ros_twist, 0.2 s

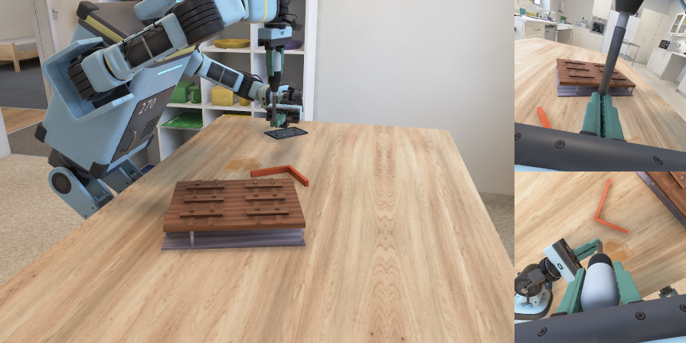R 494 33 1070, 0 0 -100, -34 -94 1, 36. L 494 42 907, -9 -99 -8, -100 9 0, 3. Base. Camera 779 -1251 1286, -24 89 -38, 97 25 -1

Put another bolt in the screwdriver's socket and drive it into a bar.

right_twist: {linear: {x: 0.000, y: 0.000, z: 0.011}, angular: {x: 0.00, y: 0.00, z: 0.00}}
right_gripper: {position: 0.001}
left_twist: {linear: {x: 0.001, y: 0.001, z: 0.002}, angular: {x: -0.02, y: -0.01, z: 0.00}}
left_gripper: {position: 0.018}
cmd_vel: {linear: {x: 0.000, y: 0.000}, angular: {z: 0.00}}
